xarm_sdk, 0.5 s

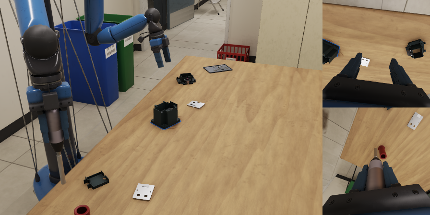R 535 -624 303, 10 -12 -99, 67 75 -2, 35. L 385 270 172, 26 0 -96, 0 100 0, 70. Base. Camera 1084 -1132 737, -41 79 -46, 89 45 -2
right.set_servo_cartesian([535.5, -623.6, 303.4, -178.8, 8.7, 138.5])
right.set_gripper_position(315)
left.set_servo_cartesian([384.7, 270.3, 171.9, 180.0, 15.3, -179.9])
left.set_gripper_position(636)
base.move(0.0, 0.0, 0.0)

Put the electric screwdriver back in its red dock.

right.set_servo_cartesian([534.5, -622.2, 305.8, -178.8, 8.9, 138.5])
right.set_gripper_position(242)
left.set_servo_cartesian([384.0, 271.7, 171.8, 180.1, 15.3, -179.8])
base.move(30.0, -76.6, 5.0)
